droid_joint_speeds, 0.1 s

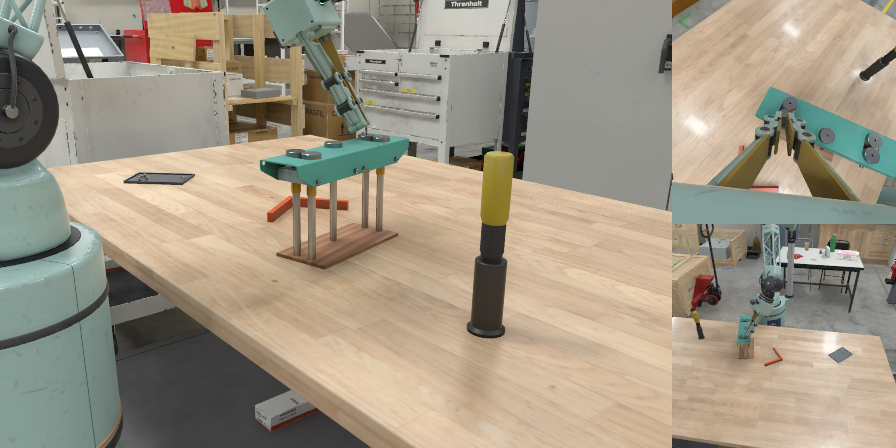R joints 16 18 130 -54 36 119, 538 -317 210, -1 -49 -87, -100 1 0, 8. Torso joints 6. Base. Camera -567 -690 371, 90 33 -30, 35 -94 0

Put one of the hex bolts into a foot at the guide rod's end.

[0.01, -0.01, 0.01, -0.01, -0.01, 0.00, 1.00, 0.000, 0.000, 0.000, 0.00]
